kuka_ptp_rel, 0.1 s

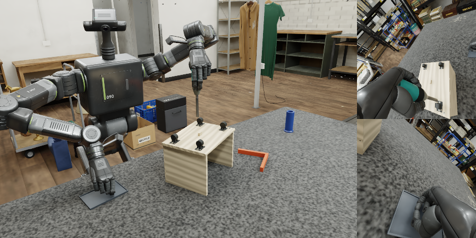R joints 93 55 -115 120 -147 62 -89, 470 -227 -1, 0 0 -100, 100 -9 0, 0, tips 17 39 106, 19 53 107, 6 44 67, -10 41 59, -22 41 53. L joints 137 47 -107 103 102 -65 26, 503 161 339, 1 3 -100, -87 50 1, 27, tips 15 -21 124, 24 -63 125, 6 -63 125, -11 -43 56, -22 -42 51. Torso joints 221. Base. Camera 1324 -484 600, -78 52 -35, 57 82 -4

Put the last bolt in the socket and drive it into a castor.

R: PTP_REL {A1 0.38, A2 0.16, A3 0.13, A4 0.32, A5 0.45, A6 0.24, A7 -0.25}
R: SET_index({index_x 0.1, index_y -1.5, index_z -0.1})
L: GRIP(12.6)
